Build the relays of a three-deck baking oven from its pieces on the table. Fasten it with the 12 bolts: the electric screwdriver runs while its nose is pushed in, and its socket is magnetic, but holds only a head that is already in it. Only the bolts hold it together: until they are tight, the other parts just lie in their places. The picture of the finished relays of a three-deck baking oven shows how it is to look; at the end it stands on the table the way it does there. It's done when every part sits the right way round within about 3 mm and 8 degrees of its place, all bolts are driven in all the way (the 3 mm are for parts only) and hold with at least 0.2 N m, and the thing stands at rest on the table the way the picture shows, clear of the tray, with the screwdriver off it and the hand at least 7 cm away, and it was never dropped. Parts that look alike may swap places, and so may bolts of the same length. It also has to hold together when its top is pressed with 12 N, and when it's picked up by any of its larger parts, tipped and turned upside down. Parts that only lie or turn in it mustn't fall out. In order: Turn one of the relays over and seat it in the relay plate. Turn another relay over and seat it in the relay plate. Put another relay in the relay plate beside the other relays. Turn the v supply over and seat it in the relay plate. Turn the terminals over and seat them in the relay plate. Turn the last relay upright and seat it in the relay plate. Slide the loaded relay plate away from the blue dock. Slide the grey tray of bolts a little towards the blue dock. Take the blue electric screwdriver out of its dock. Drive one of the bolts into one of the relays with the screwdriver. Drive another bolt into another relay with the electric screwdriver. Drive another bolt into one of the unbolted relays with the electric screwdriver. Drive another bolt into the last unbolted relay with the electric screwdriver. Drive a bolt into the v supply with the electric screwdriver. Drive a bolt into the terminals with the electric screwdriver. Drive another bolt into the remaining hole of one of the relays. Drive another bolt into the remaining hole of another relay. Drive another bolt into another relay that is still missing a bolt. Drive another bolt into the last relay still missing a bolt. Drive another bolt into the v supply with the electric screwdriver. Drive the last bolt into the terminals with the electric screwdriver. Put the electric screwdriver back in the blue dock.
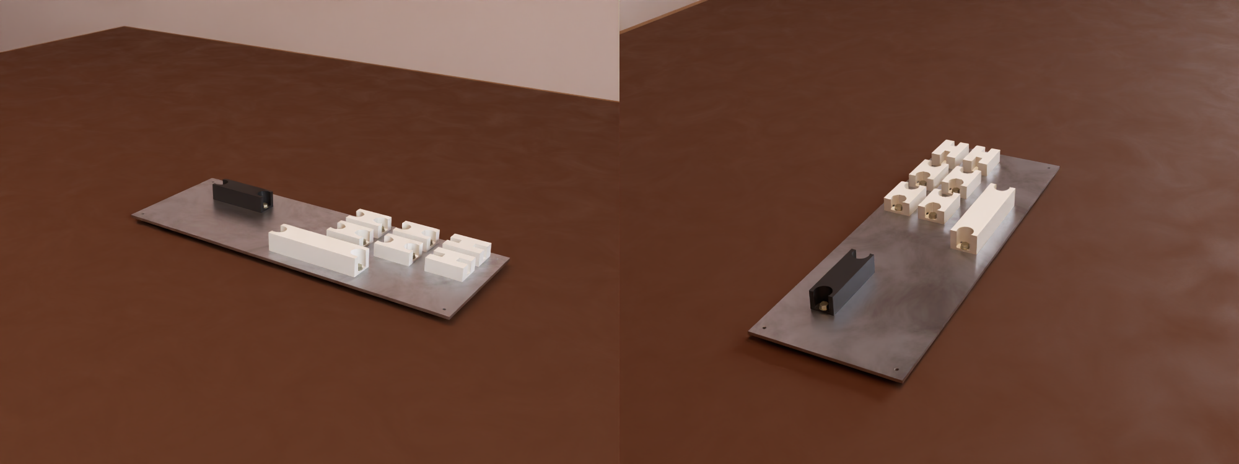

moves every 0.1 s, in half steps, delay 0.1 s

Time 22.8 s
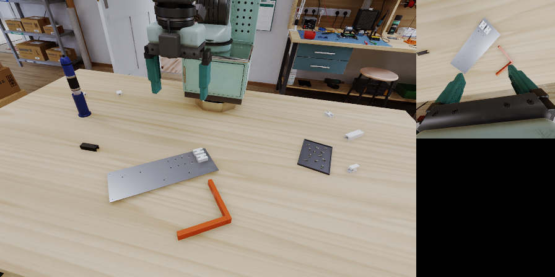C538 R487553356500600500597500476094e497452425

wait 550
R495502503500500500497
R484508517498498501507
R467516532496494501490
R449524549492490502493
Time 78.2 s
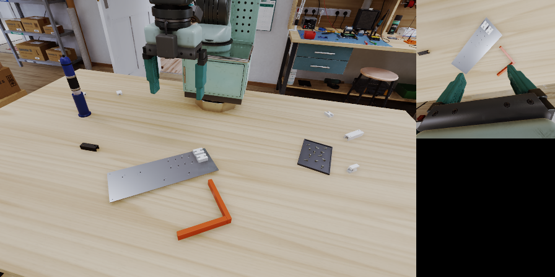C538 R485554358500600499597500478091e497452426

R436530563490488503489
R432532570490488501500
R430534572490488501487
R430534571490488503500
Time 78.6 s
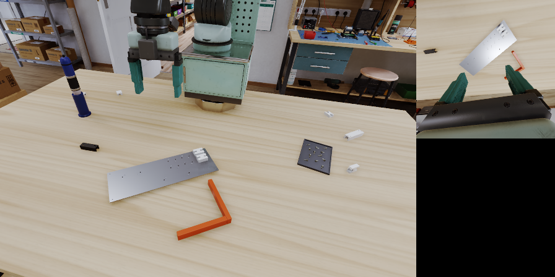C538 R471561372499600492599499486078e491448433

R431532568492488502494
R430534571492486500500
R430534571490488501494
R433534574490488501500
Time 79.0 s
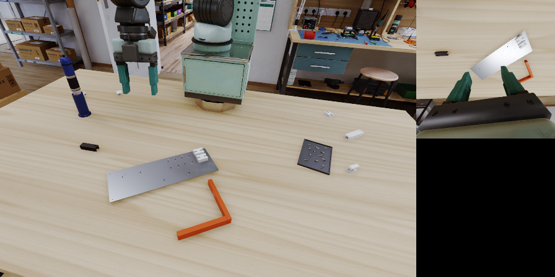C538 R455569387500599484600500496059e481447441

R437532575490488501495
R438534579490486501500
R439536581490486501497
R441534580491488498500
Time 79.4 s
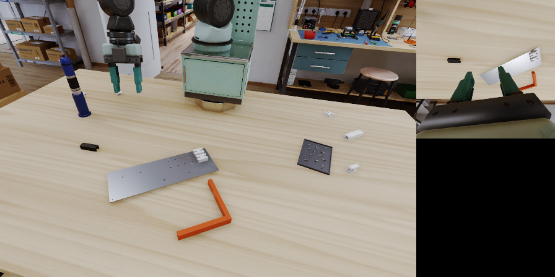C538 R441576404501597477600500506051e466449452

R442534584491488498497
R446534583489488499500
R446536585489488499500
R449534586491488498500
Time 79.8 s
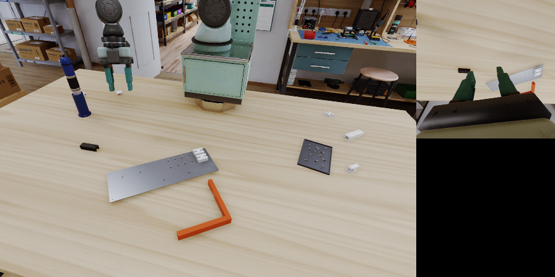C538 R429584422505595470599500515048e449455470

R451534588491488498497
R453532589489488499500
R457532588491488498500
R458532592491488498500
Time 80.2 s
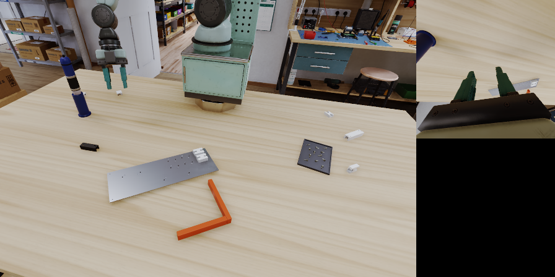C538 R418591441509593464597500524045e439465493

R461532593491488498500
R462532591491488498500
R461534593491488496500
R462532589493488496500
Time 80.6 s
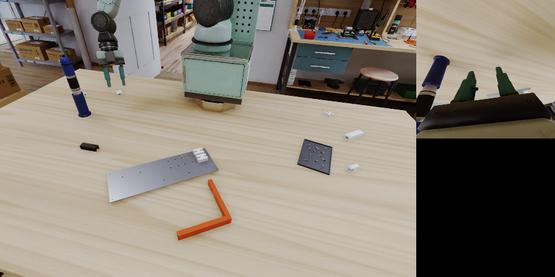C538 R410598461515590458594500534045e437477514

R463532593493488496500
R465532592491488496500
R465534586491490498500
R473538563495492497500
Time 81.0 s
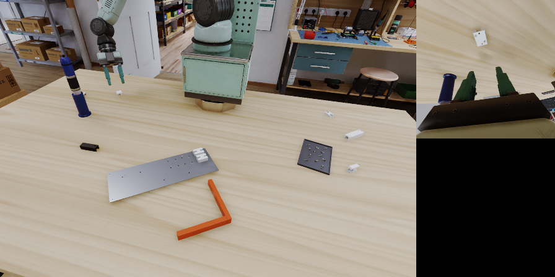C538 R402605481522586454591500542045e438491528

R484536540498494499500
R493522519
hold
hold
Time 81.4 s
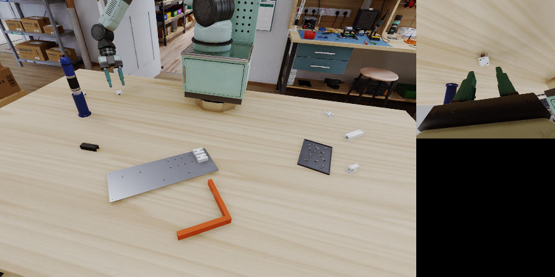C538 R398611489524585453589500546045e437501533

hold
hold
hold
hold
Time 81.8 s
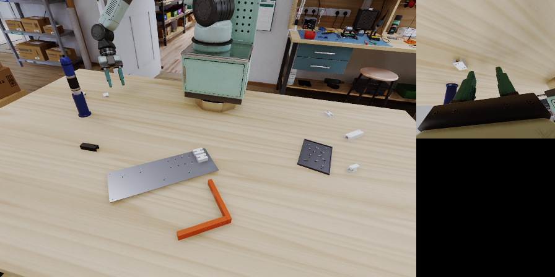C538 R398611489524585453589500545045e437501532

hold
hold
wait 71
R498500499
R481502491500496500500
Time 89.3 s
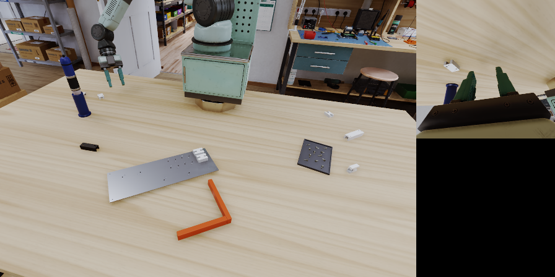C538 R398611488524585453589500545045e437501532

R461506479500494500500
R447508473499492498500
R443508472500490500500
R445512471500490500500
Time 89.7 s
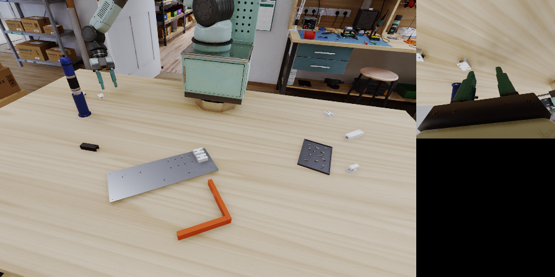C538 R389612484527585454587500550045e432505528

R449516472500492500500
R466522482
R488528493
R498526501
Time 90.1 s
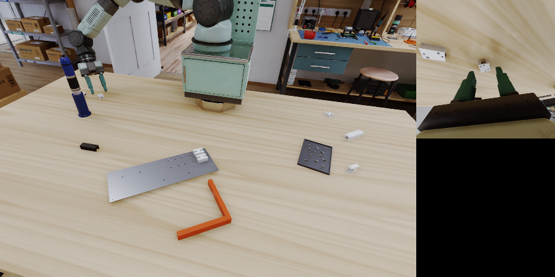C538 R380616479529585455584500554045e425514520

R500518500
hold
R500502500
R500500500500500500464
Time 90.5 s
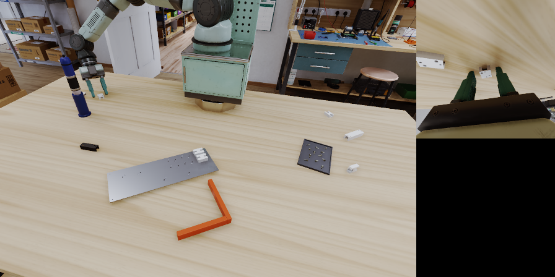C538 R380619479529585455584500554045e425517519

hold
hold
hold
hold
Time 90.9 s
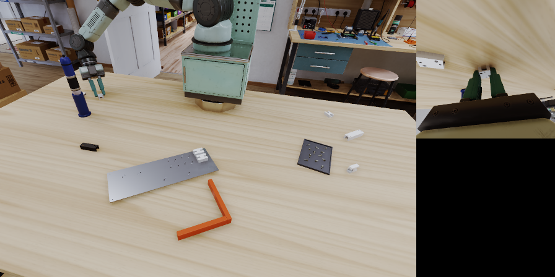C538 R380619479529585455584500554022e425517519

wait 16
R500486500
R500460500
R507446496505502505500
R524448487515504508500
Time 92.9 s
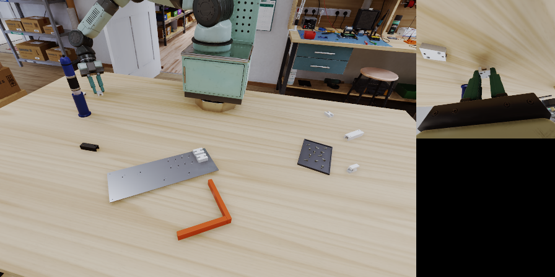C538 R380614479528585456584500554022e425514520

R539464481524508512500
R548484479529510515500
R552498476529510515500
R555502475531512516500
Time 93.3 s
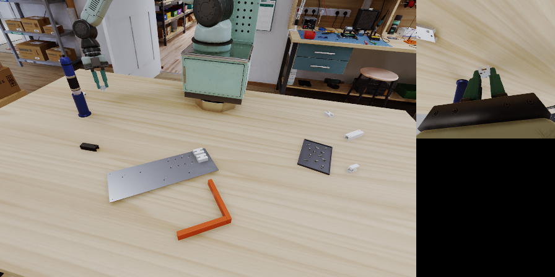C538 R389608475517594471588499548022e429494515

R553502475531512516500
R550500476531512515500
R545500475532512512500
R542502472534512512500
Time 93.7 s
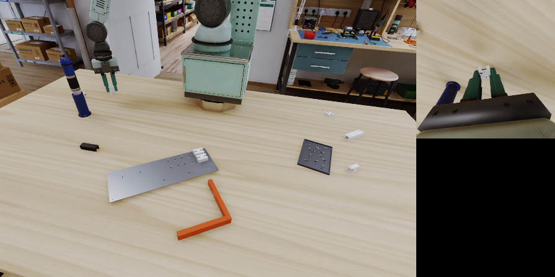C538 R401608470503600493592500540022e430477494

R536502472534512512500
R532502471534510512500
R524500473534510512500
R521502470536512511500
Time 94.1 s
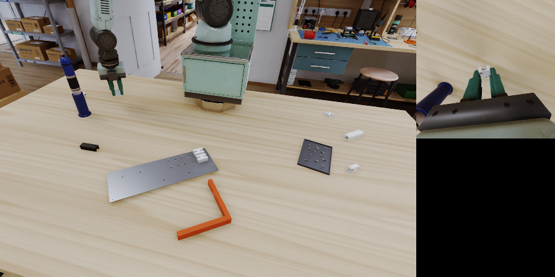C538 R408608464495598517595500531022e435473457

R515502471536512509500
R510502468536510509500
R506502467536510509500
R500502469535512507500
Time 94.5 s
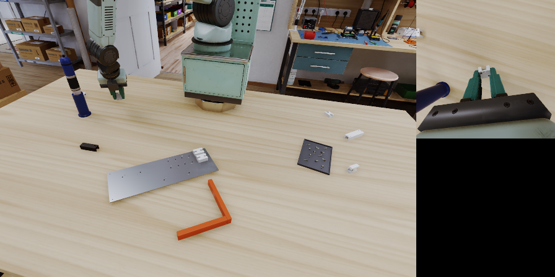C538 R411609457490590543597500523022e448480426

R495504466535512505500
R493504467535512505500
R491504467535512505500
R491504467535510505500
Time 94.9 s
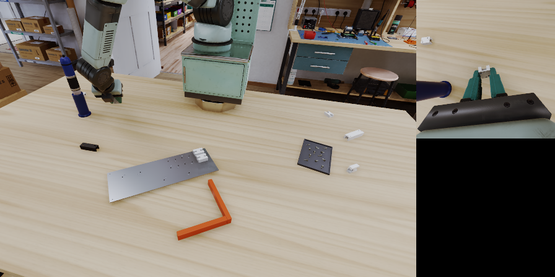C538 R410609450491575565599500514022e456493409

R490508470534510503500e516586460
R489514474533510501500
R492522479525508502500
R497532488513504501500
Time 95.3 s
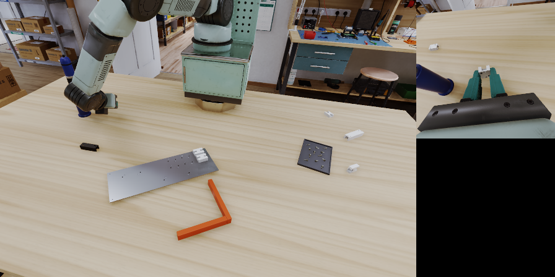C538 R408611443495556582600500506022e459511401

R499536496504502501500
R500530500
R501520502
hold
